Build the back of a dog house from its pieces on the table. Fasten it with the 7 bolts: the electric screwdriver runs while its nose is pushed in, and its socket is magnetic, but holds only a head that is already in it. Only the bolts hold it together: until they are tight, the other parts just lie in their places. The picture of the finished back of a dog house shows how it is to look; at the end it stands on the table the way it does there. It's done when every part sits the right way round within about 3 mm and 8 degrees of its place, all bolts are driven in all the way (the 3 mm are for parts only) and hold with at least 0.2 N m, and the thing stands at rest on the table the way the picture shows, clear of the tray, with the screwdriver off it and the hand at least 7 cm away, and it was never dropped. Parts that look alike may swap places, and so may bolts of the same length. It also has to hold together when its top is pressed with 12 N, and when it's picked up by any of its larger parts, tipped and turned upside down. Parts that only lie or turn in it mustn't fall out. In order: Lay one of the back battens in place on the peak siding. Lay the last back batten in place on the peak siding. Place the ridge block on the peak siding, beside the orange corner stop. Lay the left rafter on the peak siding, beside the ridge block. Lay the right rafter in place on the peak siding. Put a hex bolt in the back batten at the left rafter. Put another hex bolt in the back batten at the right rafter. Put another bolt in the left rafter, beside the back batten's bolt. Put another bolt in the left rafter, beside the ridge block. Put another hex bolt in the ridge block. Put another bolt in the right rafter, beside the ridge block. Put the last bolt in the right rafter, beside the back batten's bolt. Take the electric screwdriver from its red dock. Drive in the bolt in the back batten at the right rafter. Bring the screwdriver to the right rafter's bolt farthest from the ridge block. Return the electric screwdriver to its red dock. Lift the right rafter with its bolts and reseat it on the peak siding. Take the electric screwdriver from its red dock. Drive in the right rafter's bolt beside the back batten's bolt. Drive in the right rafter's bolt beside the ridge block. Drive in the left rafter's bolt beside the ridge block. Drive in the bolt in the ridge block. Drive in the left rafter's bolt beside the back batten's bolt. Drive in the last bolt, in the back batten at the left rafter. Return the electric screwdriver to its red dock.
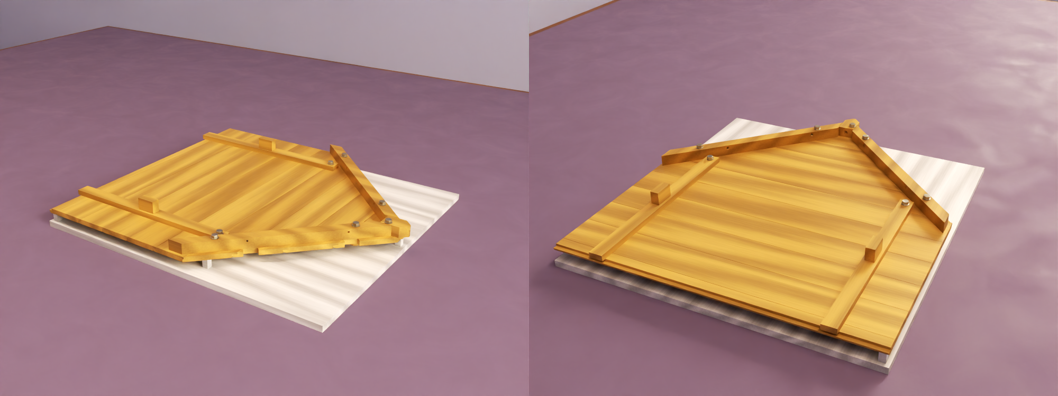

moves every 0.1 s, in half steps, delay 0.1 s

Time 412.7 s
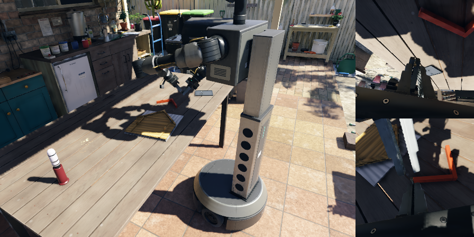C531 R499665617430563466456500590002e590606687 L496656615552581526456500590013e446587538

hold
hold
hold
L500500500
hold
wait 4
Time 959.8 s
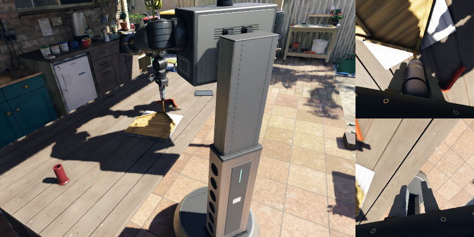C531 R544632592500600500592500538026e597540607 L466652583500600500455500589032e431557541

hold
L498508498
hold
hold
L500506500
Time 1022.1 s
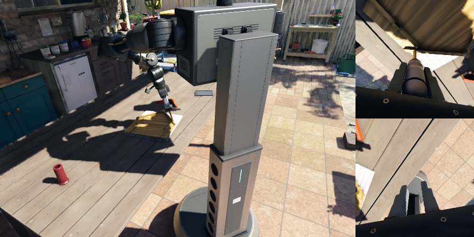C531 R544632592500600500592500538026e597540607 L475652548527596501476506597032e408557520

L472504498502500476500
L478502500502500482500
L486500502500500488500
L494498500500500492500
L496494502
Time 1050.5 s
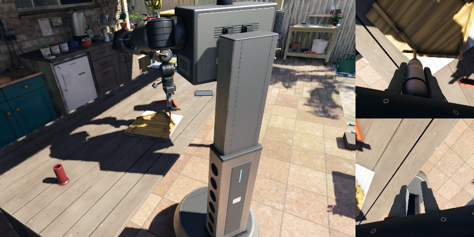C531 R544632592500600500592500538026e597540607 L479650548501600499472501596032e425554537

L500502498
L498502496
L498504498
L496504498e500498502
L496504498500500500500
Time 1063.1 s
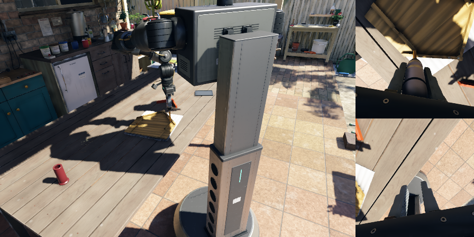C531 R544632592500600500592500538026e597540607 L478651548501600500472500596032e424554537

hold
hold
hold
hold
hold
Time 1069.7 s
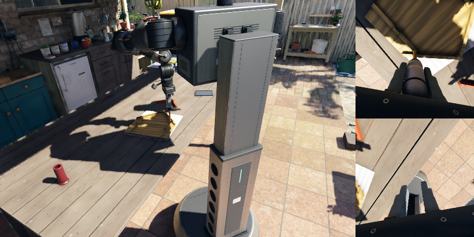C531 R544632592500600500592500538026e597540607 L478650547501600500473500596032e424554536

hold
hold
hold
hold
hold
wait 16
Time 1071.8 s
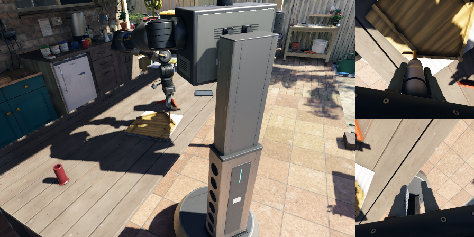C531 R544632592500600500592500538026e597540607 L478650547501600500472500596032e424554537

hold
hold
hold
hold
hold
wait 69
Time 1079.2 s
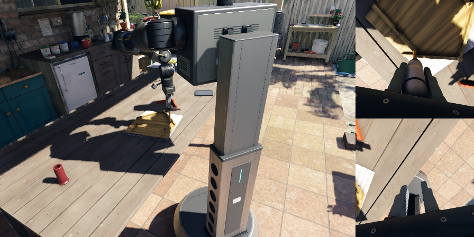C531 R544632592500600500592500538026e597540607 L478650547501600500472500596032e424554537

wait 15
L502496500
hold
L504496502
L504498502
L506498502
hold
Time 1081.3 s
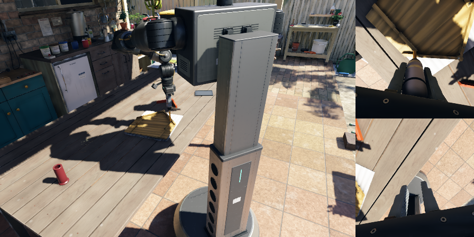C531 R544632592500600500592500538026e597540607 L478650548501600500472500596032e424553537

hold
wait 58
L500496500
L498496500
hold
hold
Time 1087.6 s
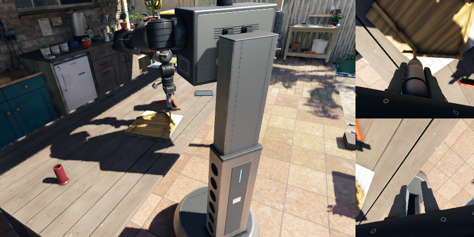C531 R544632592500600500592500538026e597540607 L478650548501600500472500596032e425553537

hold
L500500500
L500502500
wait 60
L500500500
hold
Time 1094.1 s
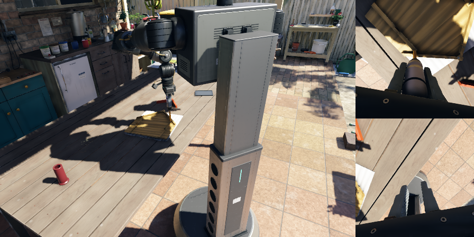C531 R544632592500600500592500538026e597540607 L478650548501600500472500596032e424554537

L498502498
L498502498
L498502498
L500502500
L500504500
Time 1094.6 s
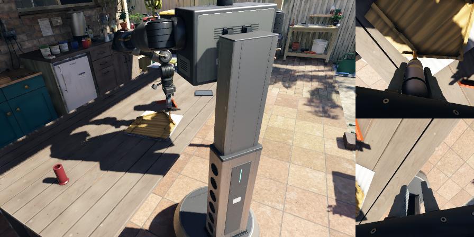C531 R544632592500600500592500538026e597540607 L478651548501600500473500596032e424554537

hold
L500504500
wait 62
L498502498
hold
L498504500
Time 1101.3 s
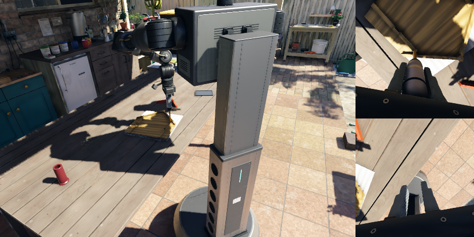C531 R544632592500600500592500538026e597540607 L478651548501600500473500596032e424554537

L498506500
hold
hold
hold
L498506500
hold
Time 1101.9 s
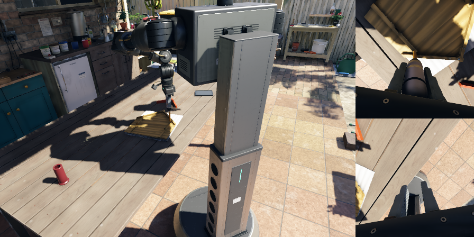C531 R544632592500600500592500538026e597540607 L478651547501600500473500596032e424554536

hold
hold
hold
hold
L500506498
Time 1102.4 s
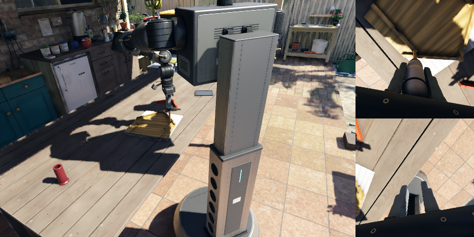C531 R544632592500600500592500538026e597540607 L478652547501600500473501596032e424555536

hold
L500504500
L498504500
hold
hold
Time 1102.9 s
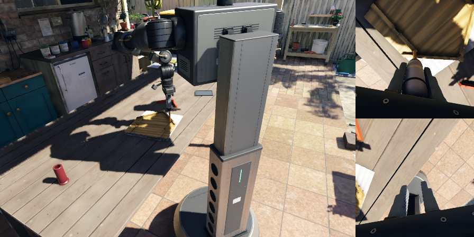C531 R544632592500600500592500538026e597540607 L478652547501600500473500596032e424555537

L498506498
hold
hold
hold
L500506500
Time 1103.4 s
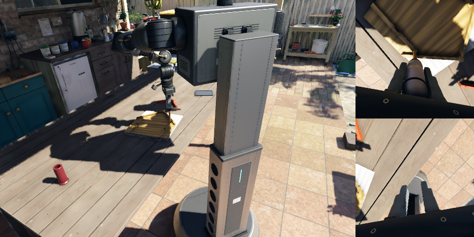C531 R544632592500600500592500538026e597540607 L478652547501600500472500596032e424555536

hold
hold
hold
hold
hold
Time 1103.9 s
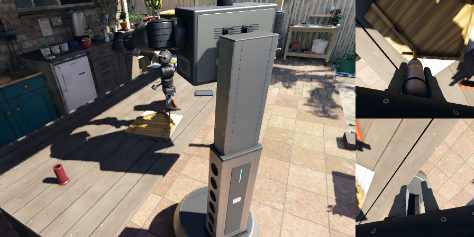C531 R544632592500600500592500538026e597540607 L478652547501600500473500596032e424555536

hold
hold
hold
hold
hold
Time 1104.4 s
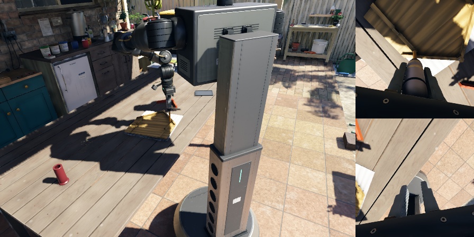C531 R544632592500600500592500538026e597540607 L478652547501600500473500596032e424555536

hold
hold
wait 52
L498504498
hold
hold
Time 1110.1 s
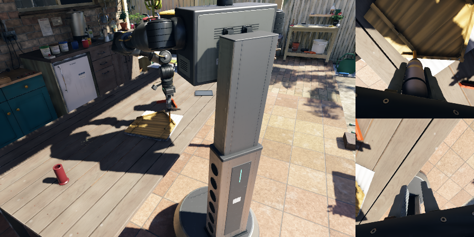C531 R544632592500600500592500538026e597540607 L478652547501600500473500596032e424555536

L498506500
hold
hold
L498506498
hold
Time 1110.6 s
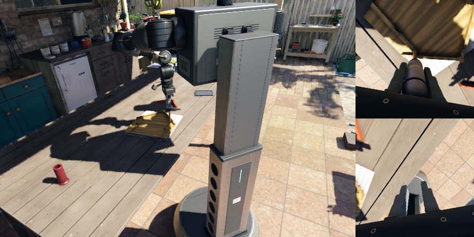C531 R544632592500600500592500538026e597540607 L478652547501600500472500596032e424555536

L498504500
hold
hold
hold
L500506500
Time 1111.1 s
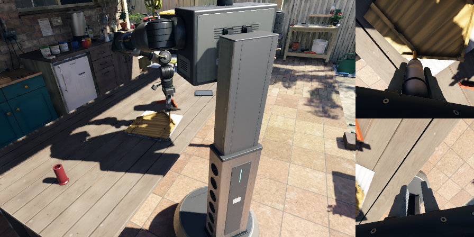C531 R544632592500600500592500538026e597540607 L478652547501600500472501596032e424555536

hold
hold
L498506498
hold
hold
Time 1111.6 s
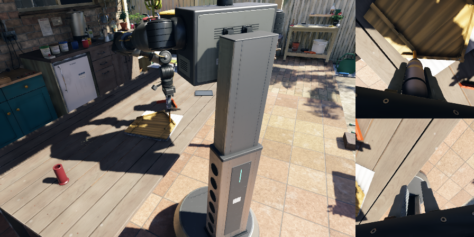C531 R544632592500600500592500538026e597540607 L478652547501600500472500596032e424555536

hold
hold
L500506498
hold
L500506498
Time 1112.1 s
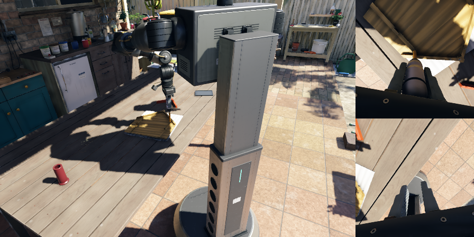C531 R544632592500600500592500538026e597540607 L478653547501600500472500596032e424555536

hold
hold
hold
L498506498
hold
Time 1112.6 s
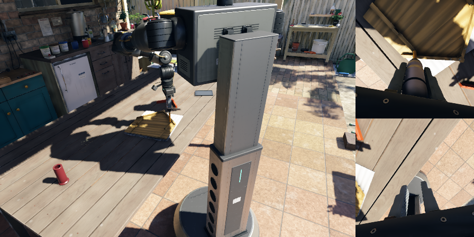C531 R544632592500600500592500538026e597540607 L478653547501600500472500596032e424556536

hold
hold
hold
L498506500
hold
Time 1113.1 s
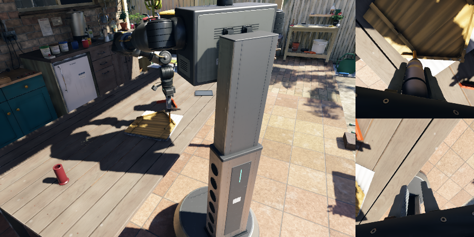C531 R544632592500600500592500538026e597540607 L478653547501600500472500596032e424556536

L498506500
hold
hold
L500506500
hold
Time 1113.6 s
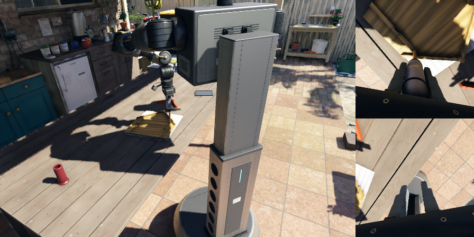C531 R544632592500600500592500538026e597540607 L478653547501600500472501596032e424556536

L500506498
hold
hold
hold
hold
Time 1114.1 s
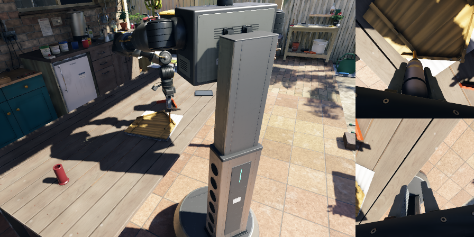C531 R544632592500600500592500538026e597540607 L478653547501600500472500596032e424556536

L498506498
L498508498
hold
hold
hold
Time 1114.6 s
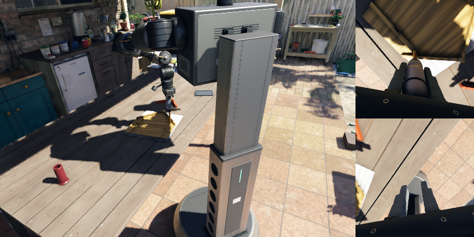C531 R544632592500600500592500538026e597540607 L478653547501600500472500596032e424556536

L498506500
hold
hold
hold
hold
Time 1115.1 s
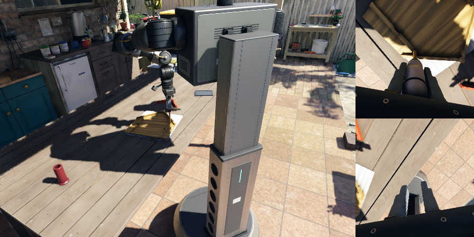C531 R544632592500600500592500538026e597540607 L478653547501600500472501596032e424556536

hold
hold
hold
hold
hold
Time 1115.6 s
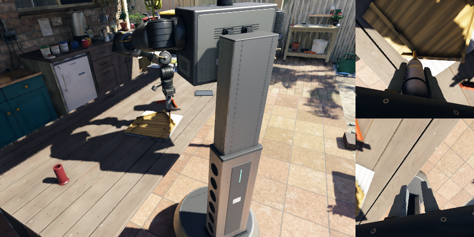C531 R544632592500600500592500538026e597540607 L478653548501600500472501596032e424556536

L498504498
L500500498
L498496498502500500500
L494498494504500496500
L488500490506500490500
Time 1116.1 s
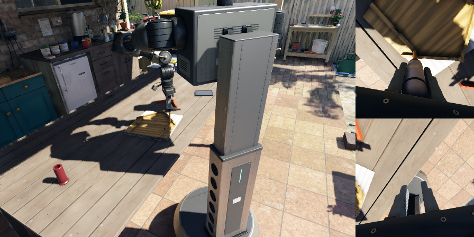C531 R544632592500600500592500538026e597540607 L478653547502600501473500596032e424556536

L482500486510500484500
L480500484510500482500
L478502484512500478500
L476504484512500478500e435510411
L476506484514500476500
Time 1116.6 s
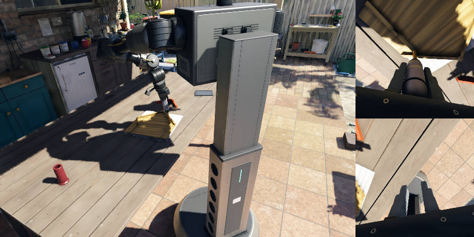C531 R543632592500600500592500538026e597540607 L473653544519598512472494596032e409558520

L476506484512500478500
L476506484512500480500
L480504484510500484500
L484502488508500488500
L490498496506500492500
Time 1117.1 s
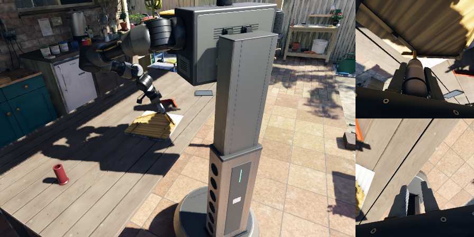C531 R543632592500600500592500538026e597540607 L467655540537590523470488595032e396562496

L496494500
L500492500502500498500
hold
L500498500500500498500
hold
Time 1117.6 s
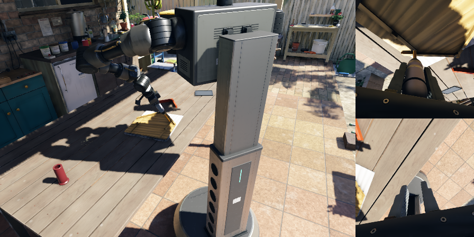C531 R544632592500600500592500538026e597540607 L466654540539589525470487595032e394562491

hold
hold
hold
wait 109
L500494498
L496482496
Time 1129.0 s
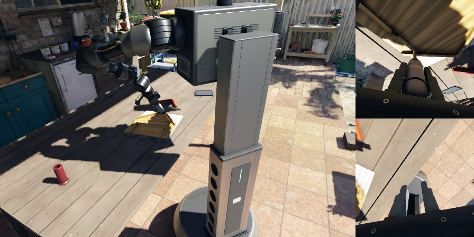C531 R544632592500600500592500538026e597540607 L466654540540588524470487595032e394562491

L488468490500500502500
L464464468498500504500
L442466445496500506500e473454438
L431474429496502506500
L429478423496502506500
